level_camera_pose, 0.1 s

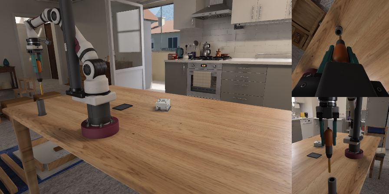R -616 107 1105, 0 100 0, 13 0 99, 34. Camera 372, -1 25 97, 100 3 0
R346527526500600500513500599034

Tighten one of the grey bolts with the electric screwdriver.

R353526531500600500520500598025
